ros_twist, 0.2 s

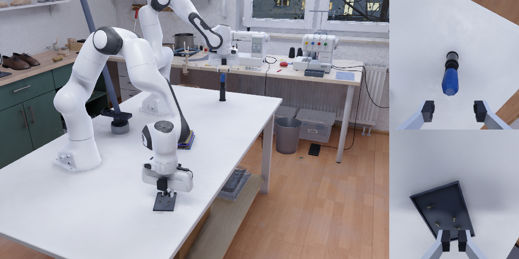R 569 -479 806, -1 0 -100, 100 6 -1, 10. L 355 670 971, 0 -1 -100, 93 37 0, 54. Camera 1158 -1452 1587, -40 82 -42, 90 42 -2

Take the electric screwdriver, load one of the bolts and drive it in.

right_twist: {linear: {x: 0.000, y: 0.000, z: 0.000}, angular: {x: 0.00, y: 0.00, z: 0.00}}
right_gripper: {position: 0.010}
left_twist: {linear: {x: -0.023, y: 0.025, z: 0.000}, angular: {x: -0.02, y: 0.02, z: 0.04}}
left_gripper: {position: 0.054}
